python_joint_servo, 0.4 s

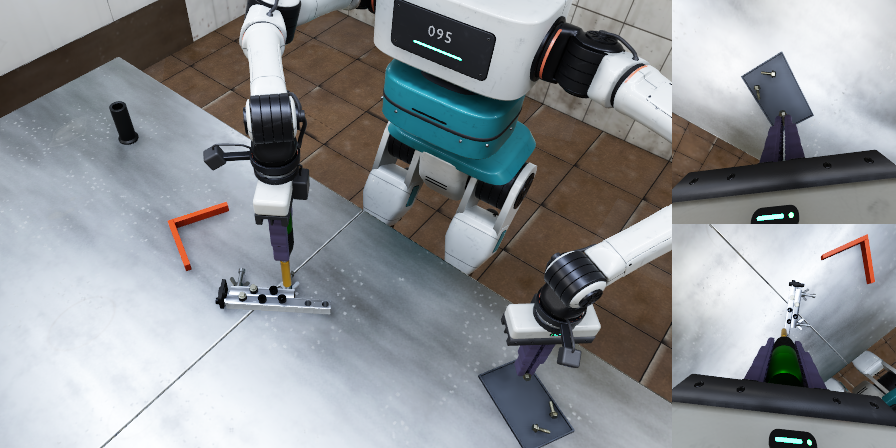R joints 104 -2 -98 44 -74 94 -77, 577 -15 980, 0 0 -100, -85 -53 0, 36. L joints 103 68 -118 99 -87 74 69, 443 395 822, 0 0 -100, 63 -77 0, 5. Torso joints 319. Base. Camera 1000 405 1723, -52 -38 -76, -60 80 1
right.servo_j([1.808, -0.028, -1.716, 0.766, -1.299, 1.640, -1.346])
right.gripper.move(0.036)
left.servo_j([1.805, 1.181, -2.064, 1.728, -1.523, 1.285, 1.206])
left.gripper.move(0.005)
torso.move(0.319)
base.move(0.000, 0.000, 0.000)

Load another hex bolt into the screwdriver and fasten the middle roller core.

right.servo_j([1.811, -0.026, -1.715, 0.770, -1.299, 1.640, -1.343])
right.gripper.move(0.000)
left.servo_j([1.794, 1.050, -2.007, 1.739, -1.509, 1.312, 0.871])
left.gripper.move(0.000)
